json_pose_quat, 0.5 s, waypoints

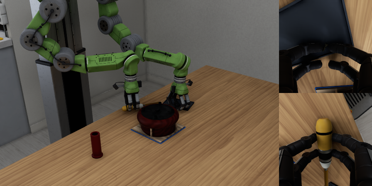R 331 2 31, 0 -1 -100, -74 67 0, 22, tips 19 -21 145, 18 18 144, -18 18 144, -18 -20 145. L 521 141 1, -2 -7 -100, 94 -33 0, 11, tips 18 13 130, 18 -13 130, -18 -14 130, -18 14 130. Base. Camera 1258 -1321 883, -50 75 -43, 84 54 -4
{"right": {"position": [0.331, 0.002, 0.031], "rotation": [0.003, 0.407, -0.913, 0.002], "gripper": 0.022, "thumb": [0.019, -0.021, 0.145], "index": [0.018, 0.018, 0.144], "middle": [-0.018, 0.018, 0.144], "ring": [-0.018, -0.020, 0.145]}, "left": {"position": [0.521, 0.141, 0.001], "rotation": [0.023, 0.814, 0.579, -0.029], "gripper": 0.011, "thumb": [0.018, 0.013, 0.130], "index": [0.018, -0.013, 0.130], "middle": [-0.018, -0.014, 0.130], "ring": [-0.018, 0.014, 0.130]}, "base": [0.000, 0.000, 0.000]}

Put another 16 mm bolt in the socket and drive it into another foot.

{"right": {"position": [0.331, 0.002, 0.032], "rotation": [0.004, 0.403, -0.915, 0.004], "gripper": 0.008, "thumb": [0.019, 0.006, 0.131], "index": [0.018, -0.018, 0.124], "middle": [-0.018, -0.019, 0.123], "ring": [-0.018, 0.020, 0.121]}, "left": {"position": [0.520, 0.141, -0.002], "rotation": [0.023, 0.814, 0.579, -0.032], "gripper": 0.001, "thumb": [0.018, 0.009, 0.129], "index": [0.018, -0.006, 0.127], "middle": [-0.018, -0.007, 0.128], "ring": [-0.018, 0.009, 0.128]}, "base": [0.000, 0.000, 0.001]}
